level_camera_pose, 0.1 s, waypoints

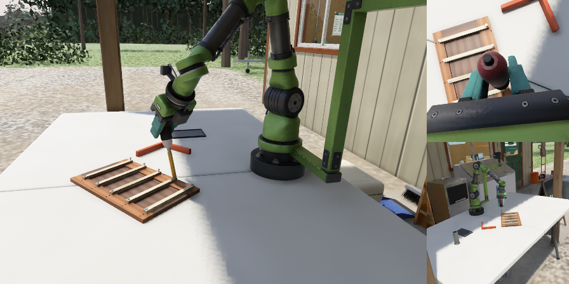R -131 234 764, -40 78 48, 72 -5 69, 34. Camera 382, 1 33 94, 100 -2 0
R467558441460578548572495569034

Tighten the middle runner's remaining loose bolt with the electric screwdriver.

R462561445474589539571490570025
